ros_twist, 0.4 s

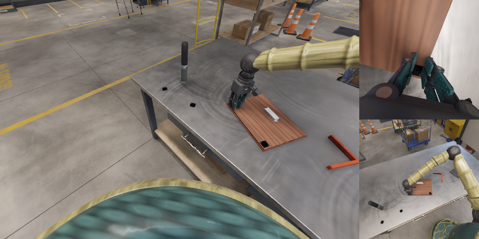R 719 -165 31, -1 0 -100, -50 86 0, 22. Camera 126 14 563, 63 12 -77, 19 -98 0

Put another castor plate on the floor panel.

twist: {linear: {x: -0.002, y: 0.002, z: 0.032}, angular: {x: 0.00, y: 0.00, z: 0.00}}
gripper: {position: 0.022}
